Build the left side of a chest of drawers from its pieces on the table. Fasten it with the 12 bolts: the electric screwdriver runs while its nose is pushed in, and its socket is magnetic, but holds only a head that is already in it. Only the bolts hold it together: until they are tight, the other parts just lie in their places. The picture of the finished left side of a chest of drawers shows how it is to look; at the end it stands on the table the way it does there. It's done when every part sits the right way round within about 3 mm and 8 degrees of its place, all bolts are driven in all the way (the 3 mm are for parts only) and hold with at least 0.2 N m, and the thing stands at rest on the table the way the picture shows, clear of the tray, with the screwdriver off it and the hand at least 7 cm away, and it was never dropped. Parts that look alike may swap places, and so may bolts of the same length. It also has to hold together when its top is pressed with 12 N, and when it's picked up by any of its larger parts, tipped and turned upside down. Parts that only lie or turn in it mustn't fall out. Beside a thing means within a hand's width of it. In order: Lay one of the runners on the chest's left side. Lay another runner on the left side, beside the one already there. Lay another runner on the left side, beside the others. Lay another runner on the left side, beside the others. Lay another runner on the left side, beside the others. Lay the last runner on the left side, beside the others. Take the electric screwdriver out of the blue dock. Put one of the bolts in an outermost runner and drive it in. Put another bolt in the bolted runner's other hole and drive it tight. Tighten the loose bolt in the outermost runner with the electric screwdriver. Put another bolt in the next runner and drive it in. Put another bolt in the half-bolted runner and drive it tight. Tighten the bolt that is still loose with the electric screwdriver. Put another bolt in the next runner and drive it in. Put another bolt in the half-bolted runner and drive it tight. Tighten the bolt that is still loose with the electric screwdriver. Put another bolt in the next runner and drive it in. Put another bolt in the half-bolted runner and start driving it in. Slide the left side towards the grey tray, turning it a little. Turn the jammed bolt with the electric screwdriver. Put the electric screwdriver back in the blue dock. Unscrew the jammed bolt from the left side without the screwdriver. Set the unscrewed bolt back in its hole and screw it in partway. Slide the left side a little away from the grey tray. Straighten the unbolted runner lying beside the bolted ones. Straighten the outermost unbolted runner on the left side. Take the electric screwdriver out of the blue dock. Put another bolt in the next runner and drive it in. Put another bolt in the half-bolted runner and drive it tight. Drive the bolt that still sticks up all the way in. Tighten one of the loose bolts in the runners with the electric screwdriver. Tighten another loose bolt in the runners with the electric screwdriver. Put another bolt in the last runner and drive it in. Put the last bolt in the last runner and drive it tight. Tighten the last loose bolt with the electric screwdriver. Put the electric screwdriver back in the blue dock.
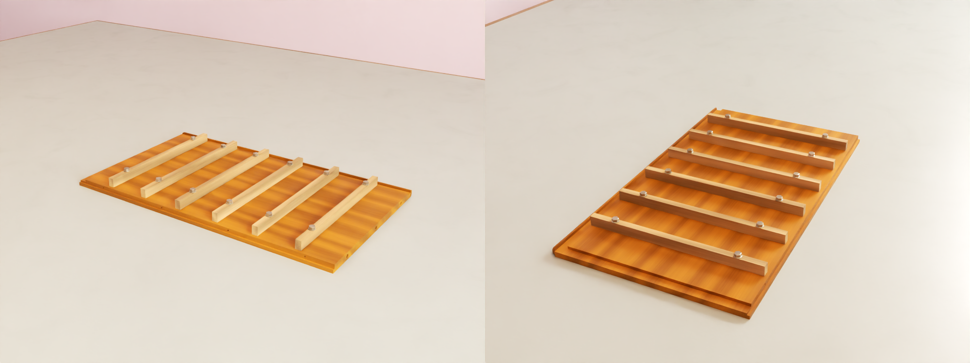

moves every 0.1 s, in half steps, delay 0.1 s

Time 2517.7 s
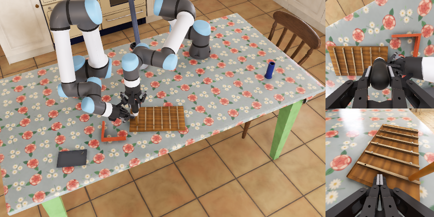C547 R451841552572564527536500407000 L459801536500600499400500498036

hold
hold
hold
hold
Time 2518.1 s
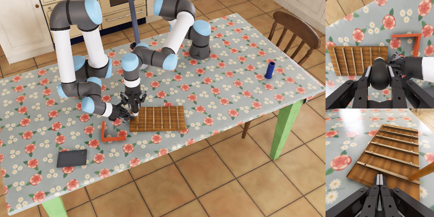C547 R451841552572564527536500407000 L459801536500600499400500498036

hold
hold
hold
hold
